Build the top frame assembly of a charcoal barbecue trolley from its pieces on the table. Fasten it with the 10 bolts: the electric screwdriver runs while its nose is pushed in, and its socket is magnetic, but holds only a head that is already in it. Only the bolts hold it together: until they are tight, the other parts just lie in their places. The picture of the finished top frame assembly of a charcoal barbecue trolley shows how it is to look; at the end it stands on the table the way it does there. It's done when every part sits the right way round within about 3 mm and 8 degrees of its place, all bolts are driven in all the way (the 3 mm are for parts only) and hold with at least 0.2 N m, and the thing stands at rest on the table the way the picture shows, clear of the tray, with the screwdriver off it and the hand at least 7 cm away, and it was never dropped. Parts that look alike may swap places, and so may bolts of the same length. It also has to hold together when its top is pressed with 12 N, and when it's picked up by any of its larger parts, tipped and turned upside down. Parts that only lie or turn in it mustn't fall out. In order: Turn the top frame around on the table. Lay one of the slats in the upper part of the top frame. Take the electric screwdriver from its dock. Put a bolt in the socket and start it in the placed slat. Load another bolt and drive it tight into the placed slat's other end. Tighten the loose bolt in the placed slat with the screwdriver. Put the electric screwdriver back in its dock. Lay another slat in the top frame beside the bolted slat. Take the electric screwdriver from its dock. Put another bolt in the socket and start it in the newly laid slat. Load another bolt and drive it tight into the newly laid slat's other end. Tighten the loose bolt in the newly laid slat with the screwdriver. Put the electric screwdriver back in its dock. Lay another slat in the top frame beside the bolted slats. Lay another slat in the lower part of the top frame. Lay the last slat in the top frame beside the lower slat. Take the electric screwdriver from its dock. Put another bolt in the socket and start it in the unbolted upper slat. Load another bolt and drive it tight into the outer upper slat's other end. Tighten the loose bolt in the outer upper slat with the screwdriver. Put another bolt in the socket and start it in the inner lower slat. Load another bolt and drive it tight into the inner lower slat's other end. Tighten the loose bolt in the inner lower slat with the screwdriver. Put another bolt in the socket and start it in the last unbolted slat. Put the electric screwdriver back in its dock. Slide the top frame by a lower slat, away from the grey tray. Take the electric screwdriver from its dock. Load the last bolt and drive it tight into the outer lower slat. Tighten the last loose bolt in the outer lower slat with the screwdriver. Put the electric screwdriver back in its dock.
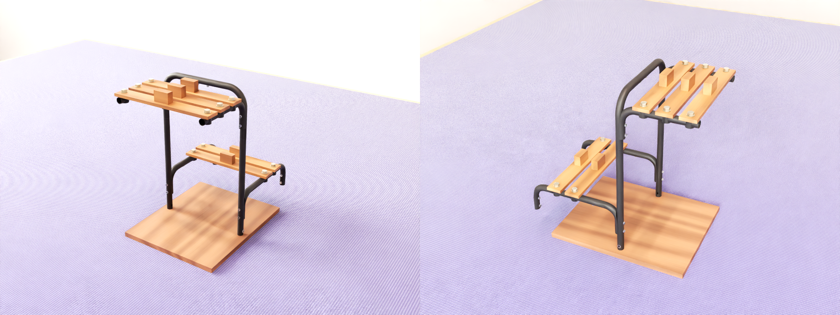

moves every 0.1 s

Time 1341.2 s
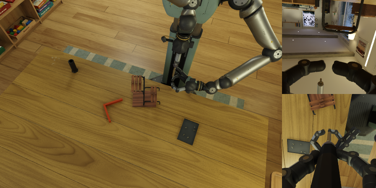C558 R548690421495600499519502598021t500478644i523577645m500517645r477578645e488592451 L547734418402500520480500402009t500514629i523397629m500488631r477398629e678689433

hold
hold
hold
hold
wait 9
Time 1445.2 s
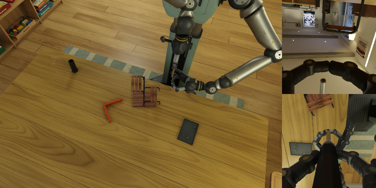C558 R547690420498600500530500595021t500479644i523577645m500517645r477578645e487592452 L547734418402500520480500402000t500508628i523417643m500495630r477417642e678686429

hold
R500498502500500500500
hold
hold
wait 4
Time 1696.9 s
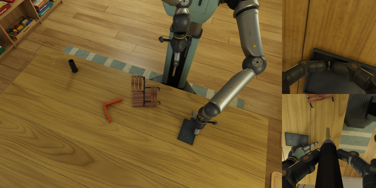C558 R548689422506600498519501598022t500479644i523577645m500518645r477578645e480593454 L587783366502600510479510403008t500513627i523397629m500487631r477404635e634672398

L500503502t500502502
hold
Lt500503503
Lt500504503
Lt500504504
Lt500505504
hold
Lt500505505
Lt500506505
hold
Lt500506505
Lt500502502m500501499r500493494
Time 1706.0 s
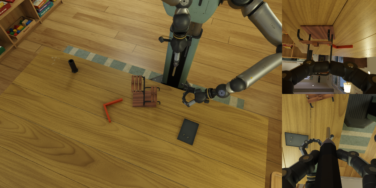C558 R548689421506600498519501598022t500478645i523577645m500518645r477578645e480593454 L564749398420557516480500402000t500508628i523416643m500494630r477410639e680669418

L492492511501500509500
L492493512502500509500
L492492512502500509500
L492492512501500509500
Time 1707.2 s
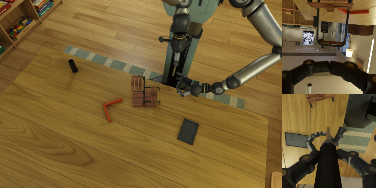C558 R548689421506600498519501598022t500478644i523577645m500518645r477578645e480593454 L554738411404520520480500402000t500508628i523416643m500494630r477410639e682677425

L491492512502500509500
L492492512502500509500
L492492511501500508500e496508501
Re502498501 L493493511501500508500
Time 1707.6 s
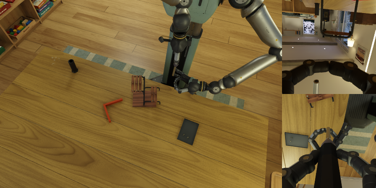C558 R548689422506600498519501598022t500478644i523577645m500518645r477578645e480593454 L550735416402507520480500402000t500508628i523416643m500494630r477410639e680681427

L493494509501500507500
L494495508501500505500
L495496505501500503500
L496498504500500502500
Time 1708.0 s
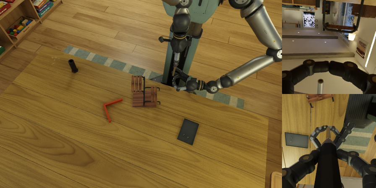C558 R548689422506600498519501598022t500478645i523577645m500518645r477578645e481592454 L548733418402501520480500402000t500508628i523416643m500494630r477410639e679684428

L498499503500500501500
hold
hold
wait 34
R499499501500502500500
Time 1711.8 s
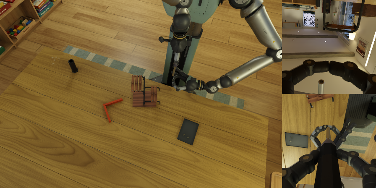C558 R548689421506600498519501598022t500478645i523577645m500518645r477578645e481592454 L548733418402500520480500402000t500508628i523416643m500494630r477410639e678684428

R499499501500506500500
R499500501500511500500
R498500502500516499500
R498501502500517499500
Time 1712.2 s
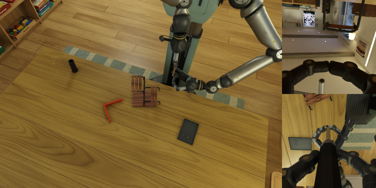C558 R548689421506600498534500594022t500478645i523577645m500518645r477578645e480594454 L548733418402500520480500402000t500508628i523416643m500494630r477410639e678684428

R498500501500514499500
R499500501500508500500
hold
hold
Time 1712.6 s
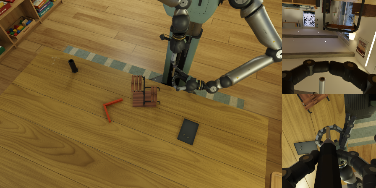C558 R548690421506600497546500589022t500478645i523577645m500518645r477578645e479595453 L548733418402500520480500402000t500508628i523416643m500494630r477410639e678684428

R500498502
hold
hold
hold
L499499501
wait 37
Rm500471485
hold
hold
hold
hold
hold
R500500501
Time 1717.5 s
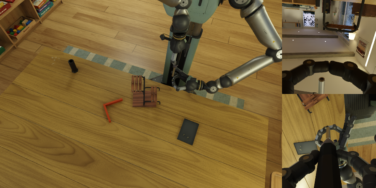C558 R548690421506600497546500589022t500478644i523577645m500518645r477578645e479595453 L548733418402500520480500402000t500508628i523416643m500494630r477410639e678684428

R500504499499497500500
R500508496499493500500
R500509495500492499500
R499509495500493500500
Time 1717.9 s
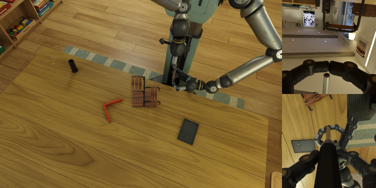C558 R548694419507600497538500592022t500478644i523577645m500518645r477578645e480597452 L548733418402500520480500402000t500508628i523416643m500494630r477410639e678684428

R499506498500496500500
R499502500
R499500502
R499501502
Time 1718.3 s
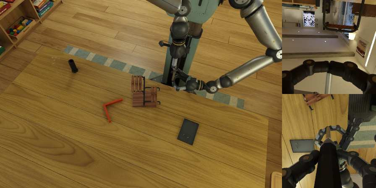C558 R548696418507600498536500593022t500478644i523577645m500518645r477578645e480598451 L548733418402500520480500402000t500508628i523416643m500494630r477410639e678684428

R500502502
R500501502
R500501502
hold
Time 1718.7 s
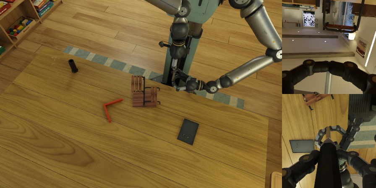C558 R548697418507600498536500593022t500478644i523577645m500518645r477578645e480599450 L548733418402500520480500402000t500508628i523416643m500494630r477410639e678684428

R499500502
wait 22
R500499502
hold
R499500503
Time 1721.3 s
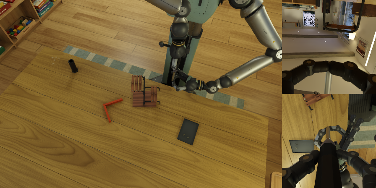C558 R548696418507600497536500593022t500478644i523577645m500518645r477578645e480599451 L548733418402500520480500402000t500508628i523416643m500494630r477410639e678684428

R499500502500496500500e501498501
R499500501500490500500
R500499501500491500500
Lm500503499
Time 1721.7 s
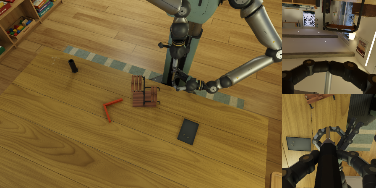C558 R548696418507600498526500597022t500478644i523577645m500518645r477578645e481598451 L548733418402500520480500402000t500508628i523416643m500494630r477410639e678684428

R500500501500502500500 Lt500496497i500501500r500499499
R500500502500509500500 Li500502501
R500500502500513500500 Li500502501r500499499
R500499503499514500500 Lt500497498
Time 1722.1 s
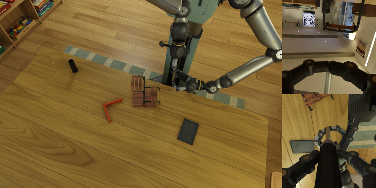C558 R548697418506600497539500592022t500478644i523577645m500518645r477578645e481598451 L548733418402500520480500402000t500508628i523418643m500494630r477413641e678684428

R499499503499510500500 Li500500499
Li500499499r500495497
R499500501500497499500 Li500498499
R499500501500491500500
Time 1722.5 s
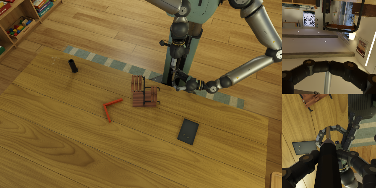C558 R548697419507600497541500591022t500478644i523577645m500518645r477578645e480599451 L548733418402500520480500402000t500508628i523417642m500494630r477411640e678684428

R499499501500491500500
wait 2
Lt500496497i500501500
Li500502501
Li500502501r500500499
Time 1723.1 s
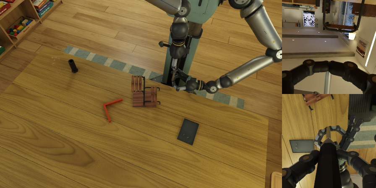C558 R548697419507600497536500593022t500478644i523577645m500518645r477578645e480599451 L548733418402500520480500402000t500508628i523418643m500494630r477410639e678684428

Li500502501
hold
Lr500498498
hold
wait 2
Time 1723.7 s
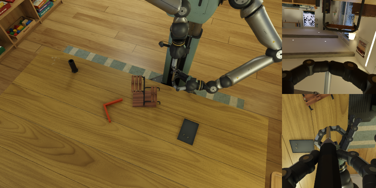C558 R548697419507600497536500593022t500478644i523577645m500518645r477578645e480599451 L548733418402500520480500402000t500508628i523419644m500494630r477415643e678684428

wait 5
R500499502500499500500
R500499502500491500500
R499500501500479500500e503495501
R499500501500471500500
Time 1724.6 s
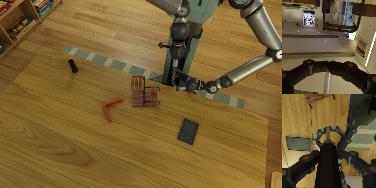C558 R548697419507600499521500598022t500478644i523577645m500518645r477578645e481598451 L548733418402500520480500402000t500508628i523419644m500494630r477415643e678684428

R499499501500470500500
R499498502500478500500
R499498502500489500500
R499499502500505500500
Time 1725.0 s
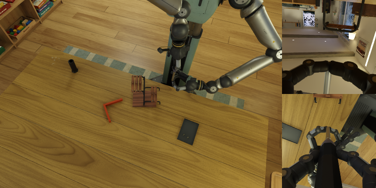C558 R548697419507600501489500599022t500478644i523577645m500518645r477578645e482596451 L548733418402500520480500402000t500508628i523419644m500494630r477415643e678684428

R500498501499521500500
R500498502499530500500
R500498502500533500500e497504499
R500498502500533499500
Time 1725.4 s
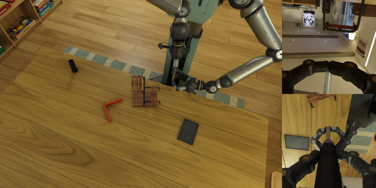C558 R548697419507600498527500596022t500478644i523577645m500518645r477578645e481598451 L548733418402500520480500402000t500508628i523419644m500494630r477415643e678684428

R500498502500533500500
R500499502500532500500
R500499501500532500500
R500499501500523500500e502501498
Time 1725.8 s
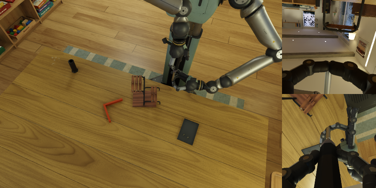C558 R549697418505600495569500572022t500478644i523577645m500518645r477578645e480601450 L548733418402500520480500402000t500508628i523419644m500494630r477415643e678684428

hold
R499498502500492500500
R499499502500477500500
R499498502499470500500
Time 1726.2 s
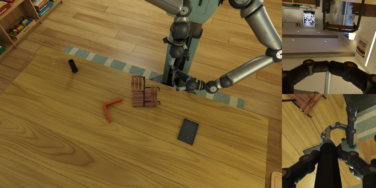C558 R549697419505600496563500577022t500478644i523577645m500518645r477578645e481600450 L548733418402500520480500402000t500508628i523419644m500494630r477415643e678684428

R499498502499468500500
R499498502500477500500
hold
hold
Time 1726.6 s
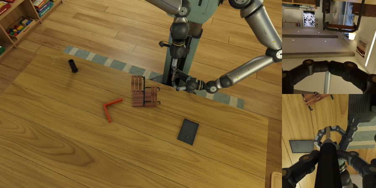C558 R548697419507600498536500593022t500478644i523577645m500518645r477578645e481599450 L548733418402500520480500402000t500508628i523419644m500493630r477415643e678684428

hold
hold
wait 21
R499496502
R499494502
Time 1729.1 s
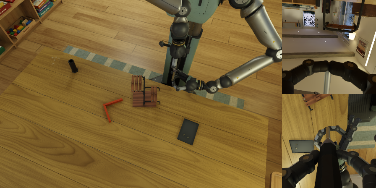C558 R548696419506600498536500593022t500478644i523577645m500518645r477578645e480599450 L548733418402500520480500402000t500508628i523419644m500493631r477415643e678684428

R499491502
R499487504
R500484506e499490507 Lt500498500m500505496
R500485508 Lm500505497
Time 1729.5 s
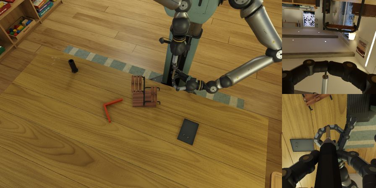C558 R548691420507600497536500593022t500478644i523577645m500518645r477578645e480596452 L548733418402500520480500402000t500507627i523419644m500494630r477415643e678684428

R499502501
hold
hold
hold
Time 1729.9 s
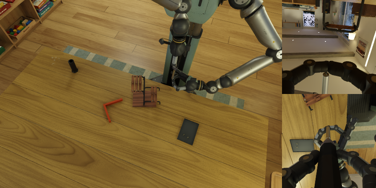C558 R548693419507600498536500593022t500478644i523577645m500518645r477578645e480596452 L548733418402500520480500402000t500507628i523419644m500495630r477415643e678684428

hold
hold
hold
R500498501
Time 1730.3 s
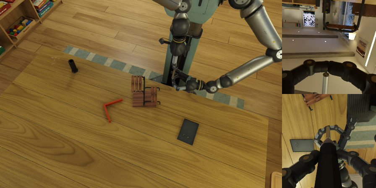C558 R548693420506600498536500593022t500478644i523577645m500518645r477578645e480596452 L548733418402500520480500402000t500507628i523419644m500495630r477415643e678684428

hold
hold
R499496503
R500493505
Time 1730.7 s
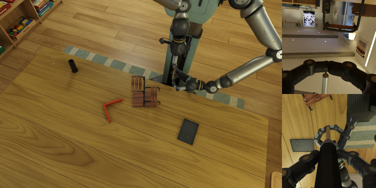C558 R548692420506600498536500593022t500478644i523577645m500518645r477578645e480596452 L548733418402500520480500402000t500507628i523419644m500495630r477415643e678684428

R500490506
R500489506
R500491505
hold
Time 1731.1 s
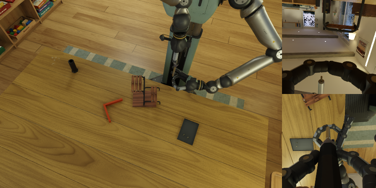C558 R549689421506600498536500593022t500478644i523577645m500518645r477578645e480594454 L548733418402500520480500402000t500507628i523419644m500495630r477415643e678684428

hold
hold
hold
hold
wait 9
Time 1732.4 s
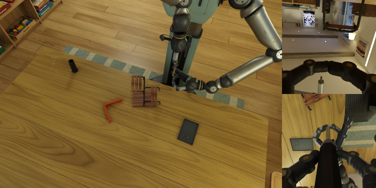C558 R549689421506600498536500593022t500478644i523577645m500518645r477578645e480594454 L548733418402500520480500402000t500507628i523419644m500495630r477415643e678684428

hold
hold
hold
hold
hold
hold
hold
hold
hold
hold
hold
hold
hold
Rt500521491
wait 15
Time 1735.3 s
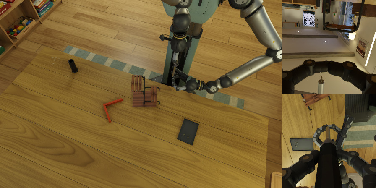C558 R549689421506600498536500593022t500478644i523577645m500518645r477578645e480594454 L548733418402500520480500402000t500507628i523419644m500495630r477415643e678684428

hold
hold
hold
hold
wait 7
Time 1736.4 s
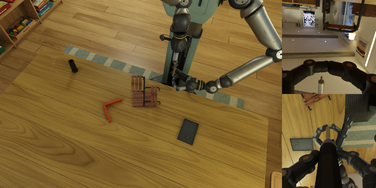C558 R549689421506600498536500593022t500478644i523577645m500518645r477578645e480594454 L548733418402500520480500402000t500507628i523419644m500495630r477415643e678684428

hold
R497498502 L500500500500500499500
R492497502 L501503496500500496500
R486499504 L503506490501500492500i500499500r500494496
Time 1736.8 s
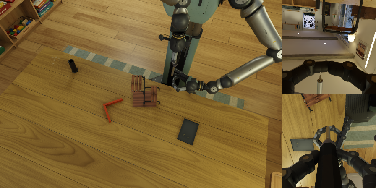C558 R547688421506600497536500593022t500478644i523577645m500518645r477578645e478594454 L548734417402504520480501402000t500507628i523419644m500495630r477415643e678684427

R478503506500498500500 L505510483502499486500
R473510508500496500500 L507514475503499480500
R472519510500494499500 L508518468504498476500
R473528511500491499500 L509520463504497473500i500499499r500496497
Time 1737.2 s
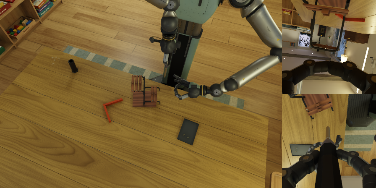C558 R536695425507600498529500596021t500479644i523577645m500518645r477578645e470597458 L552742405407532519485512402000t500507628i523418643m500495630r477412641e679678422

R476536512500489500500 L508521463504496472500t500501500i500492495m500501499r500496497
R480539511500489500500 L508521464503496472500t500503501i500485491m500498500r500489492
R480541512500489499500e486522500 L509521465502495471500t500505501i500484489m500495500
R480539511500489499500 L509520465502494471500t500504501i500487490m500497500
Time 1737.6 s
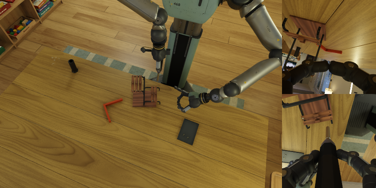C558 R527713429508600500513499599021t500479644i523577645m500518645r477578645e462607459 L557752388426566515499521402000t500510628i523403634m500492630r477404635e671673413

R481534511500490500500 L508522465502493472500t500504501m500496501
R485527510499492500500 L508524466501492472500r500496496
R490519507499495499500 L509523465499492472500m500498500r500496496
R495511504500497499500 L509522465499491473500t500502500m500498500
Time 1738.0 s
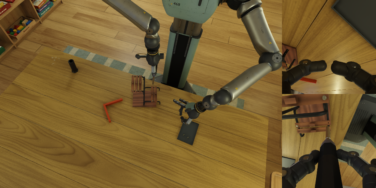C558 R521724431509600500502499600021t500479644i523577645m500518645r477578645e457615460 L562763372457590509518519403006t500512629i523398629m500489631r477402633e655671403

R498505502500499500500 L509522464498491473500r500498498
R500501501 L508522465497491474500t500502500
R500500501 L506521469497492477500
L503517476497493481500
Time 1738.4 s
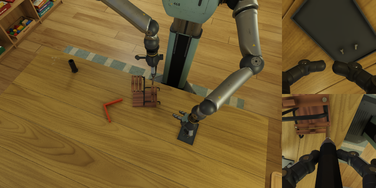C558 R521725431509600500502499600021t500479644i523577645m500518645r477578645e457616459 L566773358490599503535507407009t500514629i523398629m500488631r477404635e629670396

L502511485497495486500
L501506492497497492500
hold
hold
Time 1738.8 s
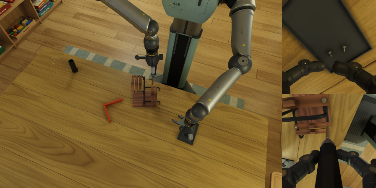C558 R521725432509600500502500600021t500479644i523577645m500518645r477578645e457616459 L566775354500600500539501408009t500514629i523398629m500488631r477404635e616670397

L501500502500500500500
hold
hold
hold
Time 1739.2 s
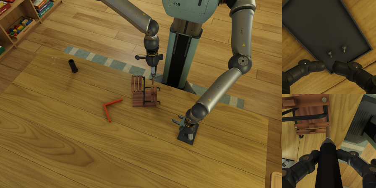C558 R521725432509600500502499600021t500479644i523577645m500518645r477578645e457616459 L567775354500600501539501408009t500514629i523398629m500488631r477404635e616670397

hold
hold
hold
hold
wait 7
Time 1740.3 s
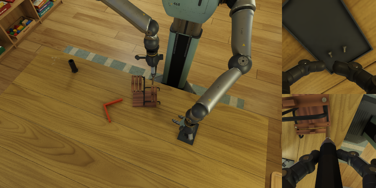C558 R521725432509600500502499600021t500479644i523577645m500518645r477578645e457616459 L567775354500600501539501408009t500514629i523398629m500488631r477404635e616670397

hold
hold
hold
hold
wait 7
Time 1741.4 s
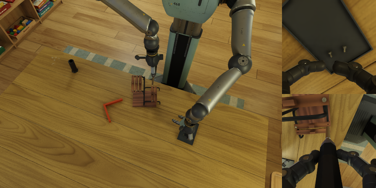C558 R521725432509600500502499600021t500479644i523577645m500518645r477578645e457616459 L566775354500600501539501408009t500514629i523398629m500488631r477404635e616670397

hold
hold
hold
hold
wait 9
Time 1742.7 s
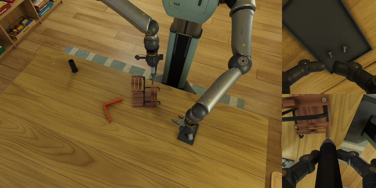C558 R521725432509600500502499600021t500479644i523577645m500518645r477578645e457616459 L566775354500600501539501408009t500514629i523398629m500488631r477404635e616670397

hold
hold
hold
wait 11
R500500501
